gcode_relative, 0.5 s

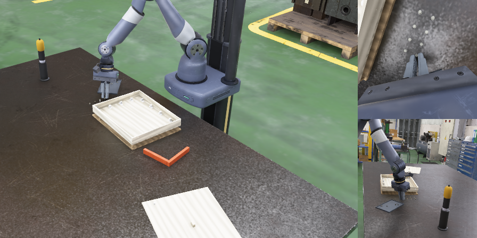R 476 -161 17, 22 19 -96, 64 -77 0, 8. Base. Camera 1514 1369 1062, -60 -59 -54, -73 68 5

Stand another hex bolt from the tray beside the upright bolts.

G91 G1 X0.8 Y-0.1 Z5.6 A0.0 B0.0 C0.3 S16.1
